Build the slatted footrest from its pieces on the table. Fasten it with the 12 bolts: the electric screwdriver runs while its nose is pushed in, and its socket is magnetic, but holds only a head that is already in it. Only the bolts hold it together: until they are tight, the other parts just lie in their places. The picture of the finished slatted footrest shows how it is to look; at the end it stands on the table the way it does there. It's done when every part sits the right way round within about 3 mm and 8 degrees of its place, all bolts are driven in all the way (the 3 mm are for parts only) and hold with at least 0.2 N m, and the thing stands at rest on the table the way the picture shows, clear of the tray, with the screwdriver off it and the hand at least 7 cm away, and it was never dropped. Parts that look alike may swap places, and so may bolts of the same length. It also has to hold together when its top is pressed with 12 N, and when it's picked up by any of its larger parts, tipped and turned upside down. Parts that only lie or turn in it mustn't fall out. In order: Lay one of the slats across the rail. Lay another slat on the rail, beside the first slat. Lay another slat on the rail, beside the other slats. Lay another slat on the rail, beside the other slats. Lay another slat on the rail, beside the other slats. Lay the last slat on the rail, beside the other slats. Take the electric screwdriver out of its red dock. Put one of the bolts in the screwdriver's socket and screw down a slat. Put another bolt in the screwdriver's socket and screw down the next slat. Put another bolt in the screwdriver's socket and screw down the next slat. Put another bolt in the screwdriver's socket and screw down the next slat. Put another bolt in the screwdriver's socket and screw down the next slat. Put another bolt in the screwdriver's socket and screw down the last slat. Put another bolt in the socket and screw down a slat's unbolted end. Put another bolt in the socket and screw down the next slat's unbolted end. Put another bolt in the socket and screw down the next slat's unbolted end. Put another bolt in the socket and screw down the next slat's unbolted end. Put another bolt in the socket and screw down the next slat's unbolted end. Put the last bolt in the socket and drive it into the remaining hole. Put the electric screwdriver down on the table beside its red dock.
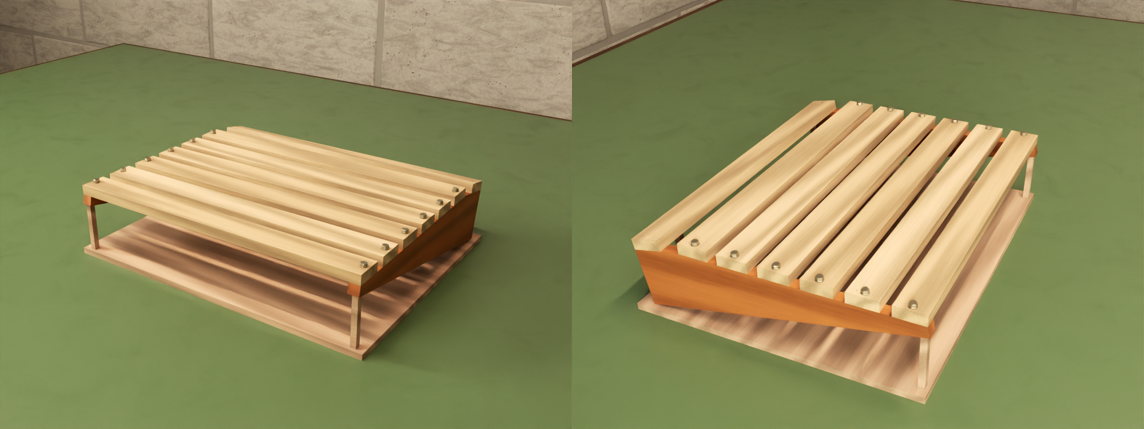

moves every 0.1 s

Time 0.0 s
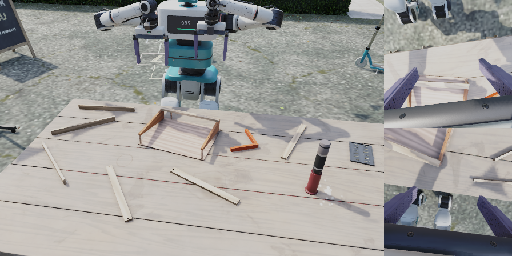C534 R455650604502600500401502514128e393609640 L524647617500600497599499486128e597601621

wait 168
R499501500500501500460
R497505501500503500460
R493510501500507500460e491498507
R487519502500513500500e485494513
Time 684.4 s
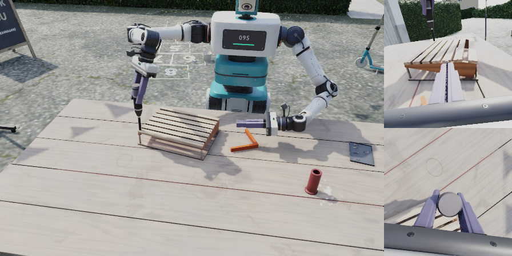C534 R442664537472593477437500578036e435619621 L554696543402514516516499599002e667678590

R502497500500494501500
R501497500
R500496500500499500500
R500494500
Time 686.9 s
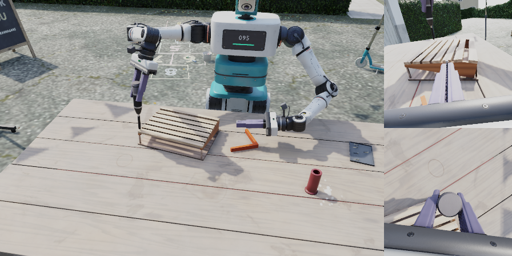C534 R442661537472593476434500575036e435618621 L553696543402514516516498599002e667678590

R501489500
R511483497499497500500
R523479493499494499500
R534478489499492499500
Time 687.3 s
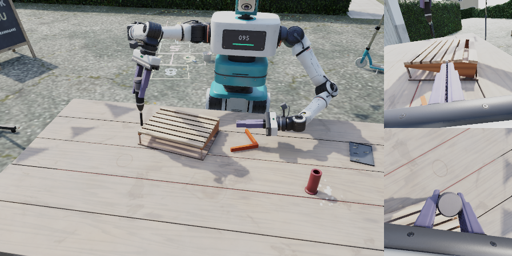C534 R447655535474593474431501572036e436617619 L553696543402514516516499599002e667678590

R543479485498490499500e510488481
R547481485498488499500
R548481485498488498500
R549481486499488498500
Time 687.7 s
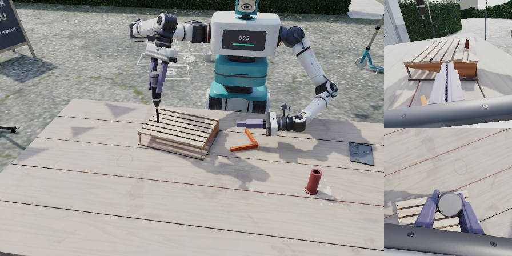C534 R466647529481593468420504560036e441612609 L553696543402514516516498599002e667678590

R549482488499488499500
R550483491498488499500
R551485494498487499500
R551486497499487499500
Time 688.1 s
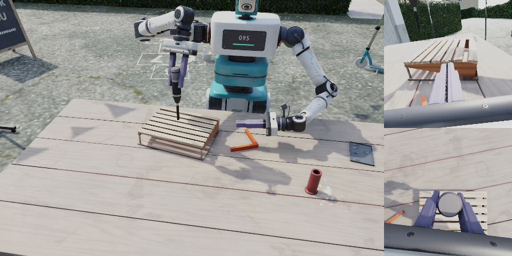C534 R486641525487593464411506546036e449608600 L553696543402514516516498599002e667678590

R552488499499487499500
R553491502500487500500e519489483
R552494505500487500500
R552498509500487500500
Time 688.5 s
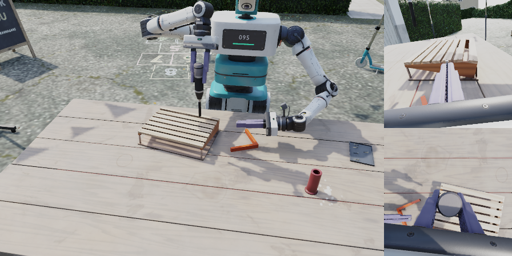C534 R512636525496592462403506525036e458603592 L553696543402514516516499599002e667678590

R552501510500487501500
R551505513501487501500
R549509516501487501500
R547513518501487502500
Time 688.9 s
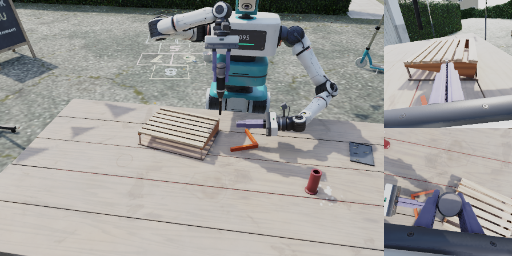C534 R534639531502593463400504506036e468602585 L553696543402514516516498599002e667678590

R545516519501488502500
R540518518501489501500
R534518515501491501500
R521516510501494501500
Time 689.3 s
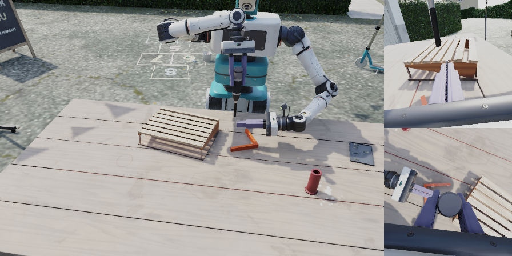C534 R552647539505593464401501490036e478604579 L553696543402514516516498599002e667678590

R510514505
R502508502
L500499500
hold
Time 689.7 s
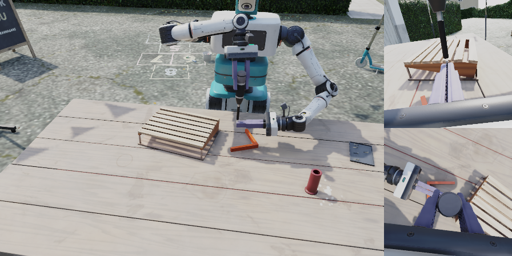C534 R554651540505594465401501487036e479605578 L553696543402514516516498599002e667678590

hold
hold
R500499500
R500499500500499500500
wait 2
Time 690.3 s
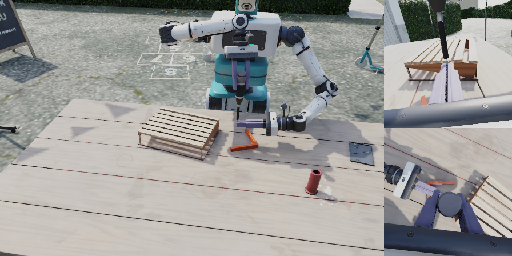C534 R554651540506594465401501487036e479606578 L553696543402514516516499599002e667678590

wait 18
R500501500
R500503501
R499504501
R499504500
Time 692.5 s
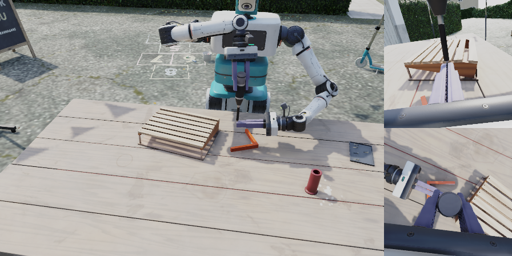C534 R554652540506594465401501487036e478606578 L553696543402514516516498599002e667678590

R500503500
R500502501
hold
R501502501
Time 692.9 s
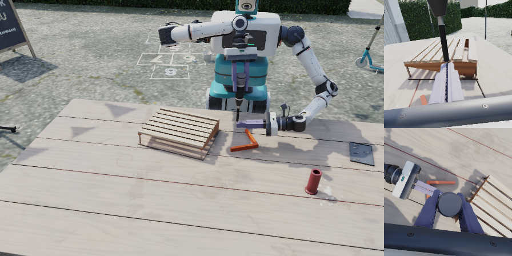C534 R554653540506593465401501487036e478607578 L553696543402514516516498599002e667678590

hold
R500503501
R499504500
R498506500
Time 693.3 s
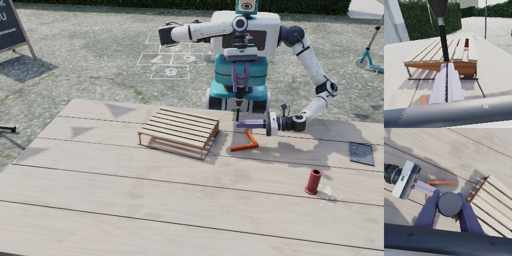C534 R554654540506593465401501487036e478607578 L553696543402515516516498599002e667678590

R500506500
R502505499
R501504499
R498503499
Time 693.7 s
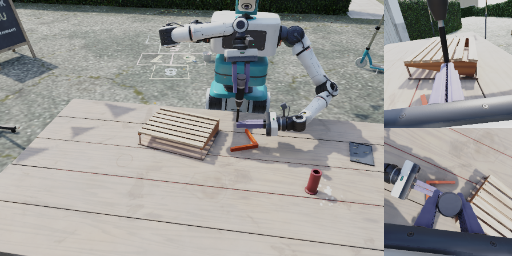C534 R554655540505594465401501487036e478607578 L554696543402515516516498599002e667677590

R498503499
R501502498
hold
R501501500
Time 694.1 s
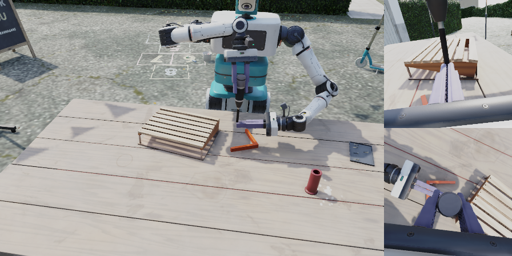C534 R554655540506594466401501486036e478608578 L554696543402514516516499599002e667678590

R499499501
R499497501
hold
hold
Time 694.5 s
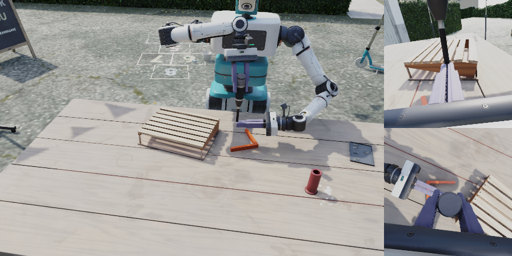C534 R554654540506594465401501487036e478607578 L553696543402514516516499599002e667678590

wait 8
L500500500500500500514
L500500500500500500508
R500499500
hold
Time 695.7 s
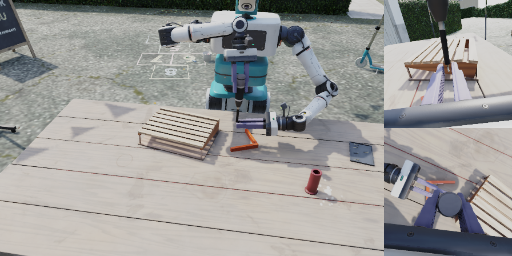C534 R554655540506594465401501487036e478607578 L553696543402514516516499599016e667678590

hold
R500499500
R500498500 L501501500
R500493500 L506500500
R499488500 L514499498
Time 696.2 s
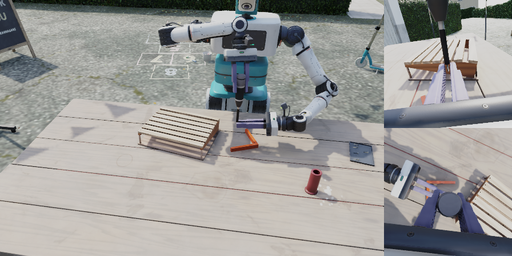C534 R554654540506594465401502486036e478607578 L554695543402514516516499599010e668677590

R494483502 L525500495504498496500
R488483506 L533500492509497492500
R476491511 L539503489515495487500
R465501514 L543505488520493482500
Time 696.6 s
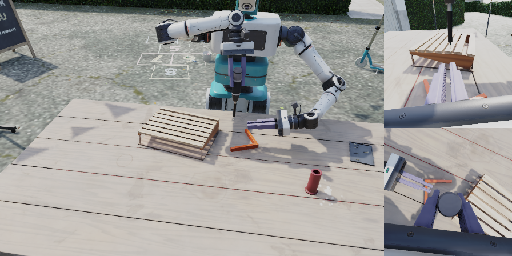C534 R549648542506593465401501487036e473605581 L568696539404523514510484598010e677670591

R460506516 L545506488523492480500
R462507516 L545506488523491479500
R471512512 L545506488523490480500
R481515508 L544505487522488480500
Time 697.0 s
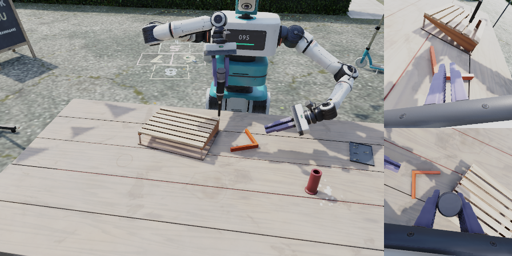C534 R533652548506593465401502486036e458610590 L587699534413547513487452587010e686656590

R491514504 L544506487522486481500
R498509501 L544505488521484482500
R500504501 L544505489519482482500
L543505489518481482500
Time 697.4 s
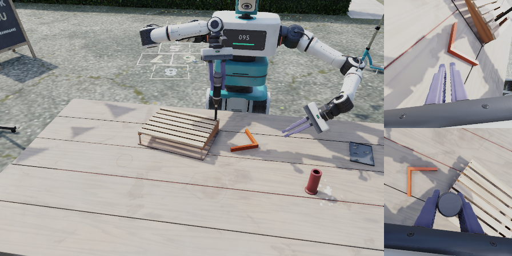C534 R531657549506594465401501487036e456613591 L607701529425566511453436561010e690647590

L542504488517479482500
L542504488516478483500
L541504488515477484500
L541504489514476484500
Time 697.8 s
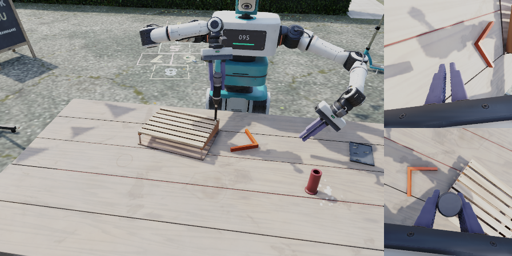C534 R531657549506594465401501487036e456613591 L625703524441580507423441525010e692641591

L541503489512475484500
L540503489511474485500
L539503489510473486500
L538503489509472487500
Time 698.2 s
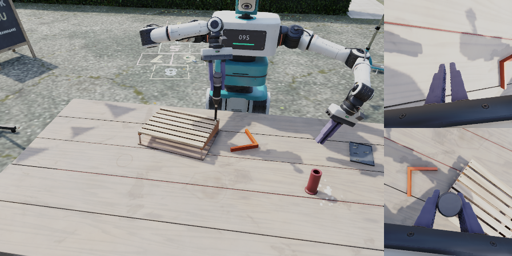C534 R531657549506594465401501487036e456613591 L641704520456590503411457488010e693638591

L538504489508471487500
L538503489507471487500
L537503490506471488500e499494496
Re500496501 L537502491505471488500
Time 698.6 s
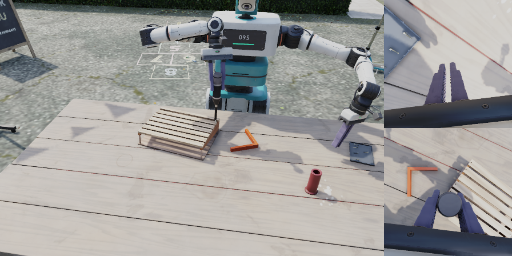C534 R531657549506594465401501487036e456613591 L659705515475597499422479441010e693635590

L537501491505471488500
L535503492505471488500
L531509493504474489500
L525514494503480492500
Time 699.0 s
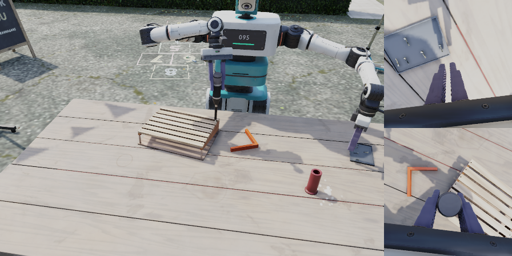C534 R530657549506594465401501487036e456612591 L675707512493600499452496413010e691635586

L514516497502489495500
L505514499
L500507500
hold
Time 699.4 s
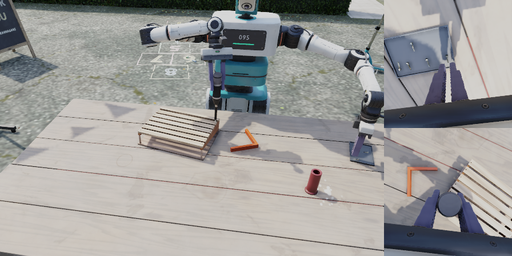C534 R531657549506594465401501487036e456612591 L678713511497600501460500408010e689637584

L500500500
hold
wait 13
R500500501
R500501502
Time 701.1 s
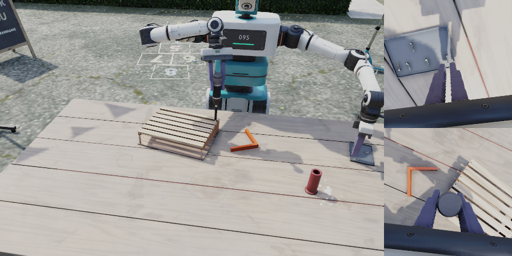C534 R531657550506594465401501487036e456612591 L678713511497600500460499408010e689637584

R500501503
R501501503
R501501503
R501502503
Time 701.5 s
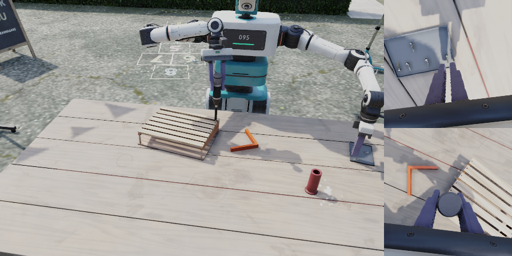C534 R531658551506594465401501487036e456612591 L678713511497600500460499408010e689637584

R500502502
R500502500
R500501500
R500501502
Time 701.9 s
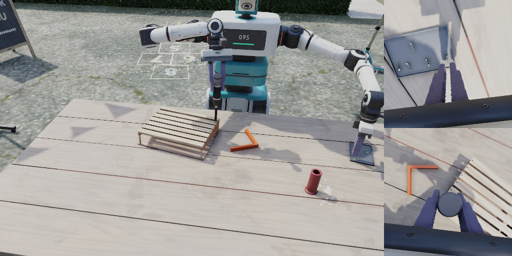C534 R531659551506594465401501487036e455613591 L678713511497600500460499408010e689637584

R500500501
hold
hold
R500500500
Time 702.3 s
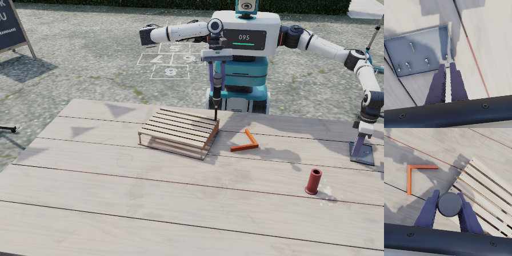C534 R531659551506594465401501487036e455613592 L678713511497600500460499408010e689637584

hold
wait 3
R499500500
R499499501
hold
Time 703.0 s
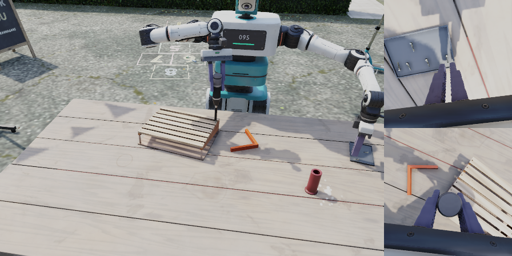C534 R531659551506594465401501487036e455613592 L678713511497600500460499408010e689637584

R499498501
R500498500
R501500500
R500501501
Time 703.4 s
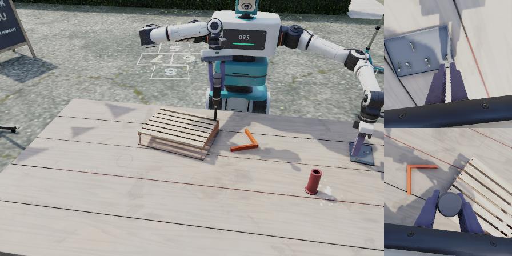C534 R530659551506594465401501487036e455613592 L678713511497600500460499408010e689637584

R498500502
R498499500
R500499498501500500500
R501500499
